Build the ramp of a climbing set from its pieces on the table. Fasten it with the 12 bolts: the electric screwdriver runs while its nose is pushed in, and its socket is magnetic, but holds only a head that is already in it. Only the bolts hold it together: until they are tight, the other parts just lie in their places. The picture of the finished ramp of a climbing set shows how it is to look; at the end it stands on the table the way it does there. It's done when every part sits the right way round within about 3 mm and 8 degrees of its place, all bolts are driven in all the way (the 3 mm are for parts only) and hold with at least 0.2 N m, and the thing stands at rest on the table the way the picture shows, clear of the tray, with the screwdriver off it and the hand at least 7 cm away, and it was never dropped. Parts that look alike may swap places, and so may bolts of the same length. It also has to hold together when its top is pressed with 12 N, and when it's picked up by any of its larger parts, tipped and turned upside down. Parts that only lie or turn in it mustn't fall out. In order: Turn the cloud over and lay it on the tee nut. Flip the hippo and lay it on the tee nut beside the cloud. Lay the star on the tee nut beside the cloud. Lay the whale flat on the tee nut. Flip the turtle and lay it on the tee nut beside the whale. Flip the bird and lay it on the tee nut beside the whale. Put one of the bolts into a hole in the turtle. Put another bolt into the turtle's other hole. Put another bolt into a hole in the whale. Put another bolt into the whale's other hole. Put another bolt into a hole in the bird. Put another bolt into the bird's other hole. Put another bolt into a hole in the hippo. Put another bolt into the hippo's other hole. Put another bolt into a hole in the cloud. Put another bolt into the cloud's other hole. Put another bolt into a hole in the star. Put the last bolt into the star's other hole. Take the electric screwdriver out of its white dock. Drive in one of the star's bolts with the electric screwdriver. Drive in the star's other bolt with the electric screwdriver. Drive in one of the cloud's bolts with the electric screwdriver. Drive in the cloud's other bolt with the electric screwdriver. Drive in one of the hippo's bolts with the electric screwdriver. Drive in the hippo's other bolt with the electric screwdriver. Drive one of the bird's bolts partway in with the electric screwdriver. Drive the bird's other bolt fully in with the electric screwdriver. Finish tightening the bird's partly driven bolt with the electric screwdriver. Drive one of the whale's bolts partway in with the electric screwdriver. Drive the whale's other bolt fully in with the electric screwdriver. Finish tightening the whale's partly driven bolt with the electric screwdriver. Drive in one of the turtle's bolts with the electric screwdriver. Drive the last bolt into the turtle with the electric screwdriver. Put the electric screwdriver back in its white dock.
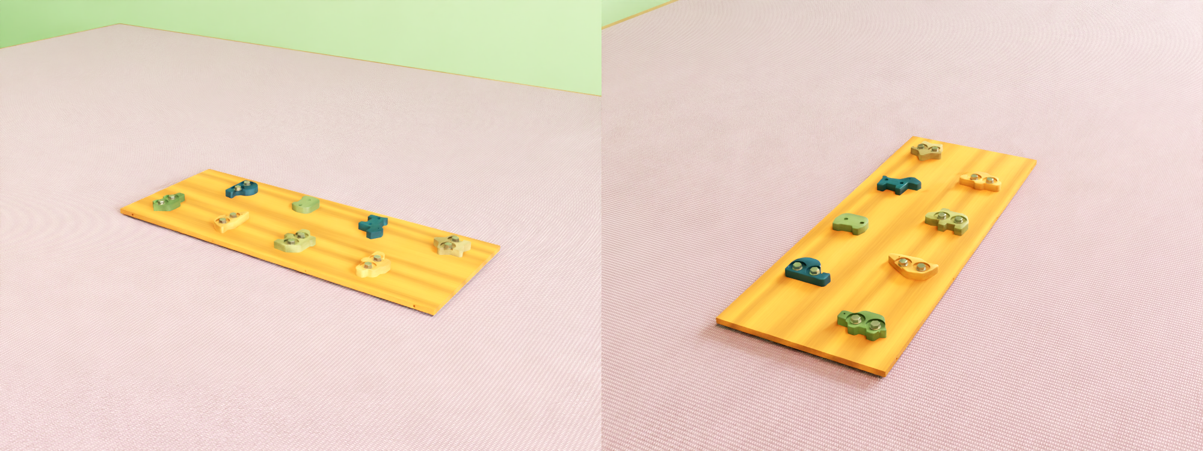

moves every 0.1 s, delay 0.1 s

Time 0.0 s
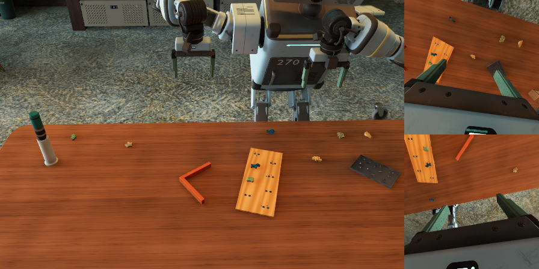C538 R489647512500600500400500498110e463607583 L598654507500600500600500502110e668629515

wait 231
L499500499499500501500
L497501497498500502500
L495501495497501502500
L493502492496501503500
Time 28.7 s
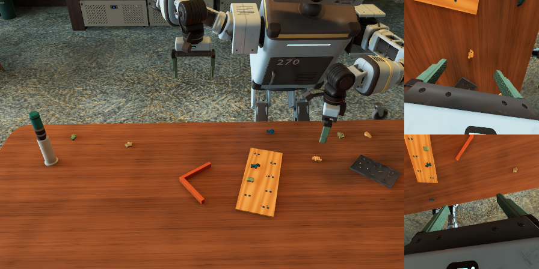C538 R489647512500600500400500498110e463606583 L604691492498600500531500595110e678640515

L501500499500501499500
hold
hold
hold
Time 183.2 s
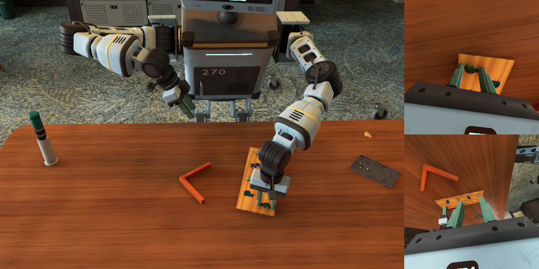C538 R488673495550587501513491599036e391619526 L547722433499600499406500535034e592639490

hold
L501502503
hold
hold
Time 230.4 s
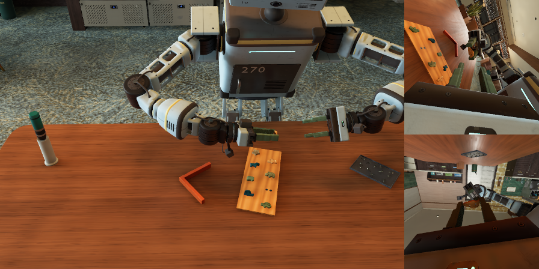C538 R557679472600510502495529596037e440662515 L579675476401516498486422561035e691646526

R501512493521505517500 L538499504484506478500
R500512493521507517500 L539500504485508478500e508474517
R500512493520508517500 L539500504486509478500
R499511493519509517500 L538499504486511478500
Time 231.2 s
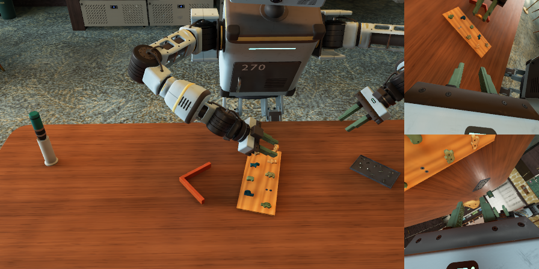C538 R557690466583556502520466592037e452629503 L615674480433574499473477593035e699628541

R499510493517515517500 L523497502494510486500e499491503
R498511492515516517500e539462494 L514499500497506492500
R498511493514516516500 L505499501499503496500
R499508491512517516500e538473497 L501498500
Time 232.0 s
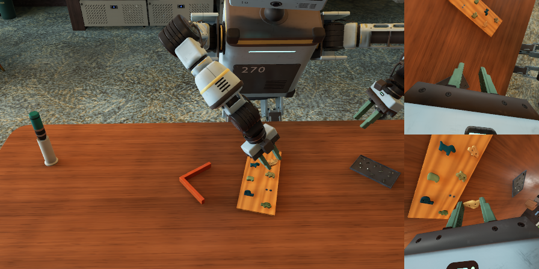C538 R556699459551586501574456552037e481604497 L626673480450587499483491598035e699624543

R498510493507521516500e533495499
R497509493506521516500e532498499
R497509493505522516500e531501500
R498509494504522516500e529505499
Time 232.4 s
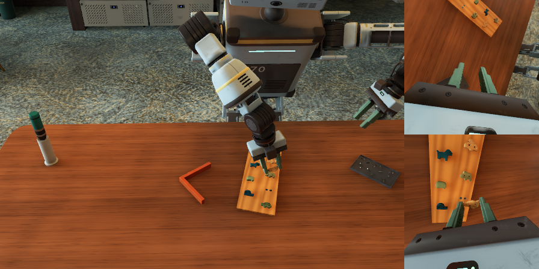C538 R554703456526596500595474516037e495602497 L625673480450587499483491598035e699624543

R499510494502521515500e526508498
R499513495501518512500e522512497
R498518496501513509500e514517495
R498519498500508505500
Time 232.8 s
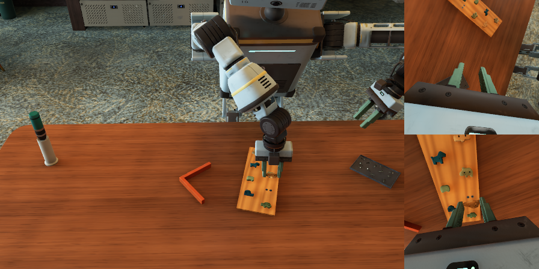C538 R554707453507600500599493488037e507606496 L625673481450587499483491598035e699624543

R500516499e502514495
R500512500
R500505500500500500500
hold
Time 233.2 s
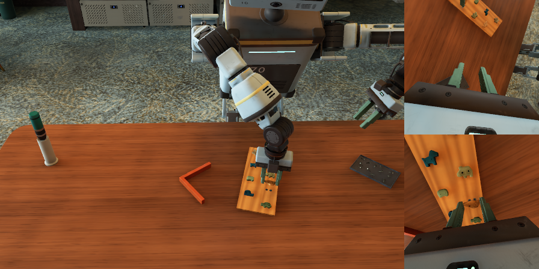C538 R553715453500600500598500478037e508612494 L625673481450587499483491598035e699625543

hold
hold
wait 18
R499503500e497505498
R499507500
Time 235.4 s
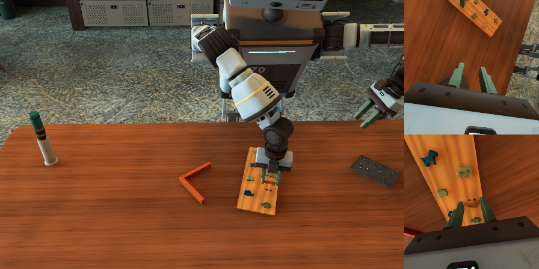C538 R553715453500600500598500478037e508612494 L625673481450587499483491598035e699625543

R498512499e494513495
R498513498e491516494
R498512499 Le500497500
R499508500e495510496
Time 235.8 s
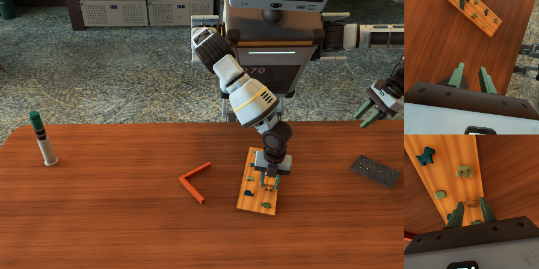C538 R553720452500600500598500478037e506617492 L625673481450587499483491598035e699625543

R500504500500499500500
R500505501e495508498
hold
R500501500
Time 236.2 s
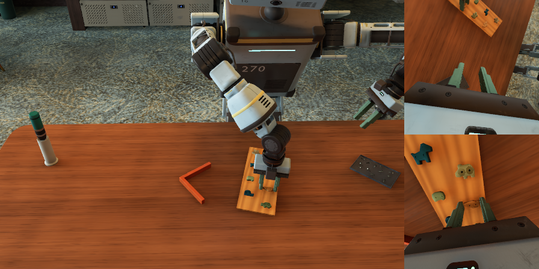C538 R552722452500600500598500479037e504621491 L625673481450587499483491598035e699624543

hold
hold
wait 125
Re496504499
R500500500
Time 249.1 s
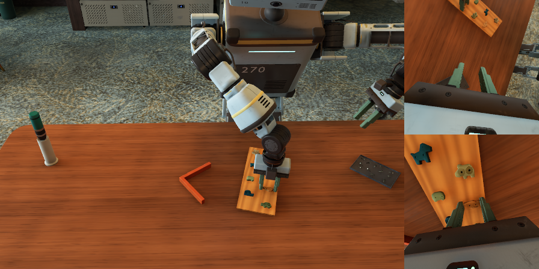C538 R552722452500600500598500479037e503621491 L625673481450587499483491598035e699625543

R500499500e495504499
R501499499 Le500496501
Re495506498
R501500499
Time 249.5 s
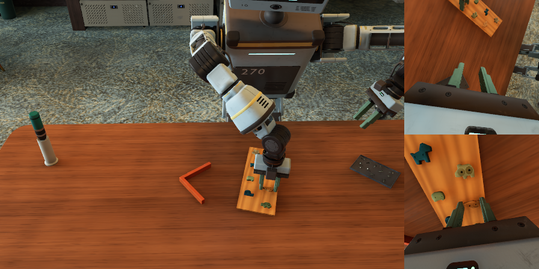C538 R552722452500600500598500479037e502622490 L626673481450587499483491598035e699625543

Re495508498
R500500499
R500501500e495506499
hold
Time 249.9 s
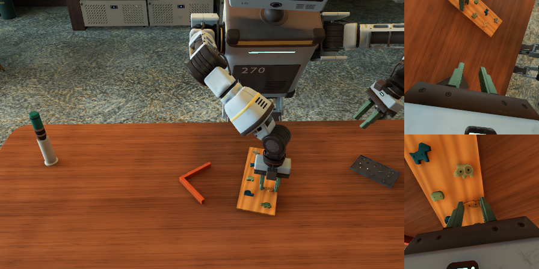C538 R553722452500600500598500479037e500625490 L625673480450587499483491598035e699624543

R500500500
hold
hold
hold
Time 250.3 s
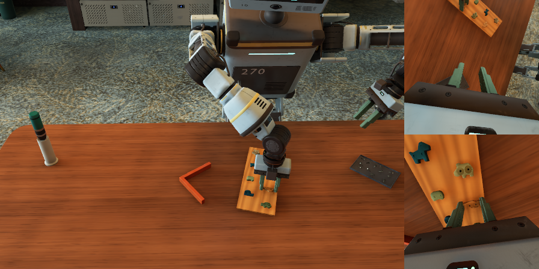C538 R553722452500600500598500479037e499626489 L625673481450587499483491598035e699625543

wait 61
R500500500500500500515 L502502500500499499474
R500500500500500500510 L506507499500499497500
L514514498501498494500
L524523498502497490500
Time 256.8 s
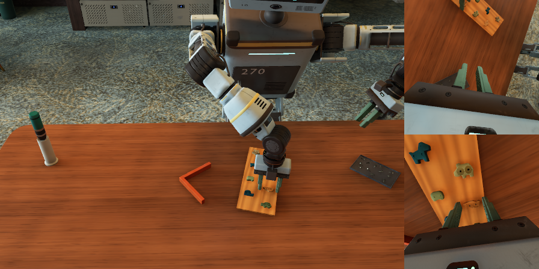C538 R553722452500600500598500479050e499626489 L627674480452588499482492598014e699626543

L532529498503496487500
L534532497502495485500
R500499500e495504499 L535533496502495484500
R500496500 L535533496502495484500
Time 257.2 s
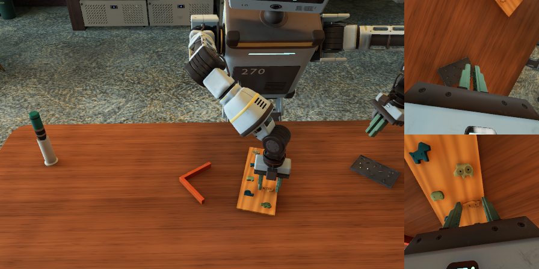C538 R553722452500600500598500479047e499626489 L639686479468595499475493597009e700628543

R499491500e493499500 L534533496501495485500
R500482500 L533533497501495485500
R500478500 L529532498501496487500
R500479500 L520530498500497491500
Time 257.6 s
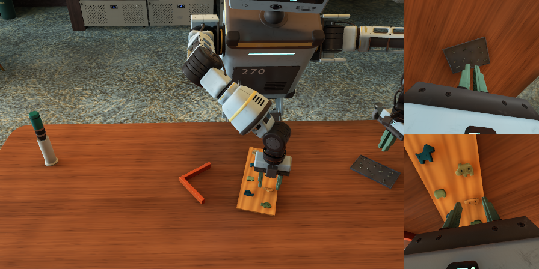C538 R552719452500600500598500479047e496625489 L652699477488599500468496595009e699630541

R500484500 L511526498499498495500
L504519499
L501511500
hold
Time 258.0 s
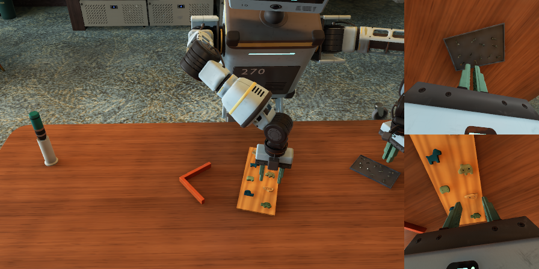C538 R553711452500600500598500479047e495621490 L660712477500600500464500593009e699632539

hold
hold
hold
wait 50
L500500500500501500500
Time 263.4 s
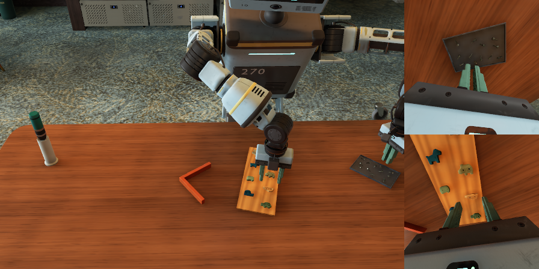C538 R553711452500600500598500479047e495622490 L660713477500600499464501593009e699633539

L498500499500504499500
L496499497500508499500
L493497494500514498500
L491497491500519497500
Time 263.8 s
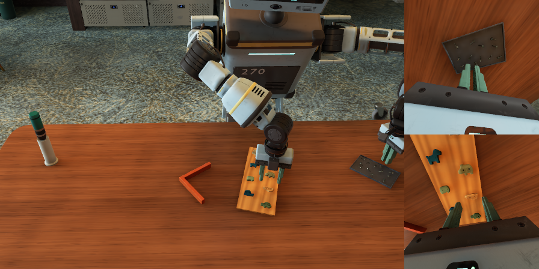C538 R553711452500600500598500479047e495622490 L659713476501600499472501596009e698633538

L488497490500523496500
L487497491500524496500
L488498491501523497500
L489502492501520497500
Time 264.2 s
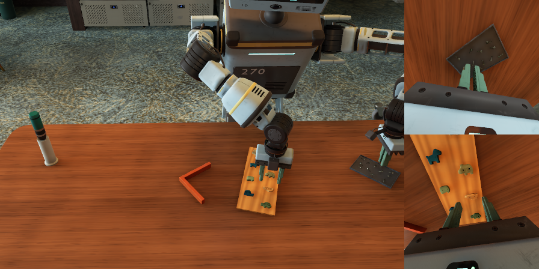C538 R553711452500600500598500479047e495622490 L654711472506600498506502600009e695631532

L492509494500514498500
L496514496500509499500e494501491
L499514498
L500511500
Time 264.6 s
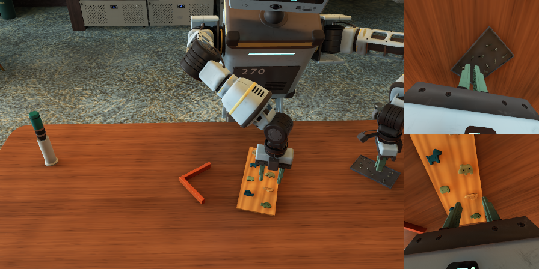C538 R553711452500600500598500479047e495622490 L651715470508600498524500597009e691631527

L501507501
L501502500500500500500
L500500500
hold
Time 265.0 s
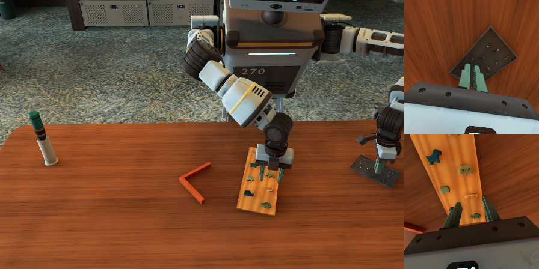C538 R553711452500600500598500479047e495622490 L651718469508600498525500597009e691632526

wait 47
L500501500
L500503500500499500500
L500506500500498500500
L500509499500497500500
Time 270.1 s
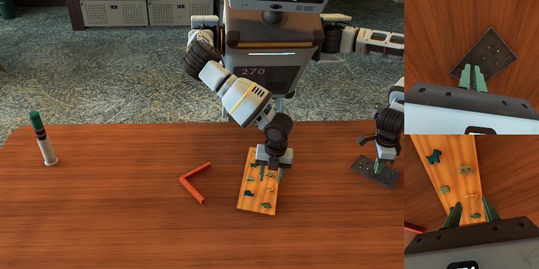C538 R553711452500600500598500479047e495622490 L651719469508600498524500597009e691632526

L501510499500496500500
L501509500e501509500
L500506500
R500499501 L500503500
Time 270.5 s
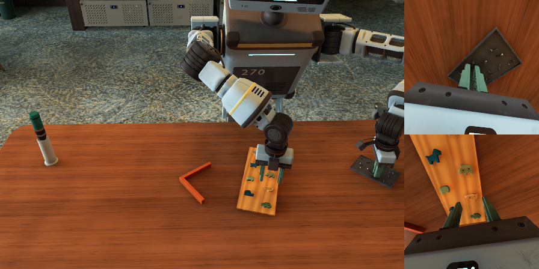C538 R553712452500600500598500479047e495622490 L651723469508600498520500598009e690635525

L500501499
hold
hold
hold
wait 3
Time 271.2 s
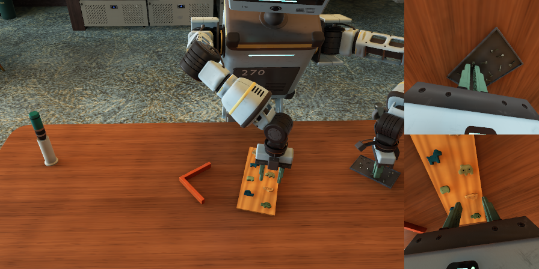C538 R553711452500600500598500479047e495622490 L651723469508600498520500598009e690636525

L500501500500500500497
hold
L500501500500500500497
hold
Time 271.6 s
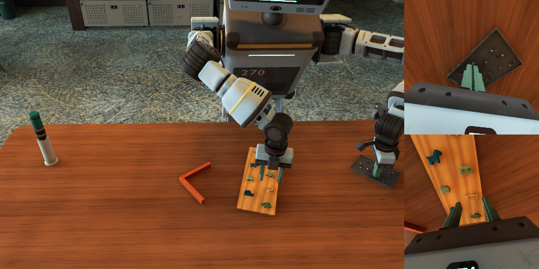C538 R553711452500600500598500479047e495622490 L651723469508600498520500598002e690636525

hold
L500501500500500500507
hold
hold
hold
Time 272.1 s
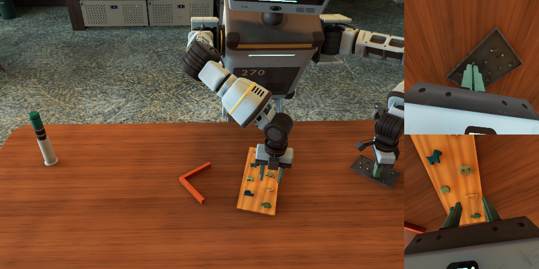C538 R553711452500600500598500479047e495622490 L651723469508600498520500598002e690636525

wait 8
R500500500500500500466 L500500500500500500490
R500499501500496499500 L500497500
R499498502500491497500 L499492500
R498496505500485495500 L495486500500499501500
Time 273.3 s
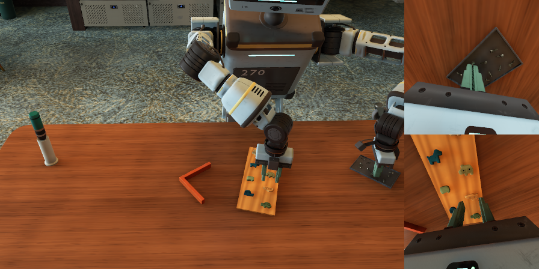C538 R553711452501600500598499481026e494622490 L651723469508600498520500598002e691636525

R498494507499479493500 L489482500500499503500
R498493508498475491500 L477484500500498507500
R498494509497473491500 L466489501500497510500
R498494509496473491500 L458492500500497512500
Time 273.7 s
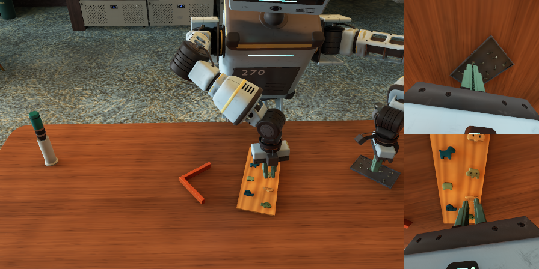C538 R552709454509600500599491506013e485622491 L648717469505600498519501598002e691634525

R498492509496474491500 L454493499500497514500e492499490
R498492509495474491500 L452494499501496515500
R498492509494474491500 L451495498501496515500
R498495510493474492500 L452497499501496515500
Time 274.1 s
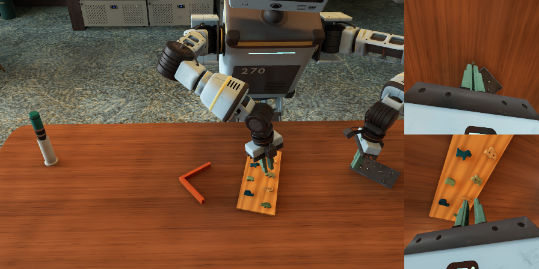C538 R551705458522597500587480545013e475623493 L629713469486599498514504599002e688634521

R498492509492474492500 L452494499500496515500e491505488
R498492509492474491500e477509507 L452494500501497514500
R497492510491475491500 L452492501501497514500
R498490508489475490500 L452491499501497515500
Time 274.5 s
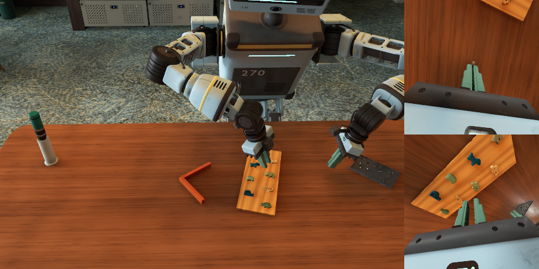C538 R550703463535593501555478580013e465628496 L605711470463593499506504600002e683636516

R498496511489475491500 L453497502502497515500
R498493509488476491500 L454493501502497515500
R499493509488478492500 L455493501502497513500
R505496507490482493500 L459496500501497511500
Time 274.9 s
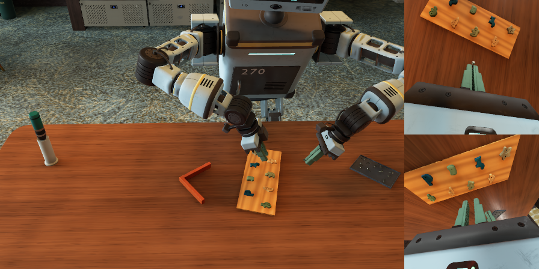C538 R549699467546589500524487596013e456631500 L587708470446584499502502600002e678640511

R511500505493487495500 L465498500501498508500
R517504504496493497500 L474499499
R520506502 L480499498
R516506501500499500500 L486500499
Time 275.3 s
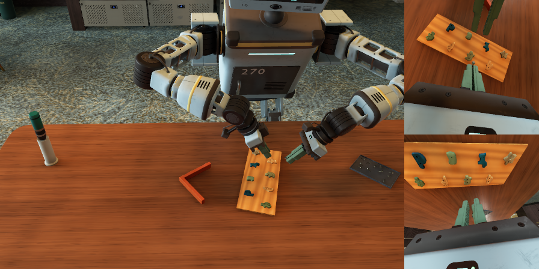C538 R553698470554584501499500600013e455635500 L569706470435576499498500600002e671644505

R510504500 L491501500
R505502499
Re502496499
R500500500 L500500500e500497499
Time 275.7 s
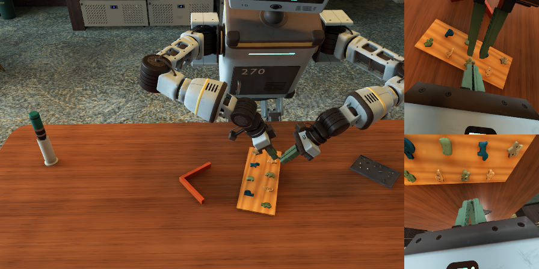C538 R558700470554584501497500600013e459636497 L564706470435576499498500600002e667644503

hold
hold
hold
hold
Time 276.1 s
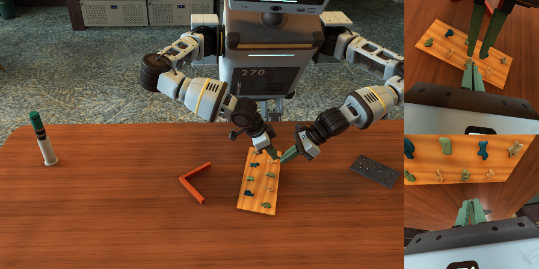C538 R559700470554584501498500600013e459635497 L564706470435576499498500600002e667643503

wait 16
R501501500
R503504500500500499500
R504507500
R504508500
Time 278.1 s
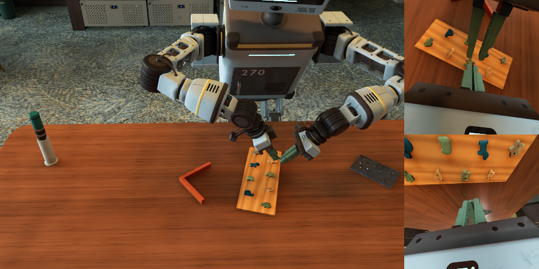C538 R559701470555584501498500600013e460636497 L564706470435576499498500600002e667643503

R504507500
R503505500
hold
R500501500
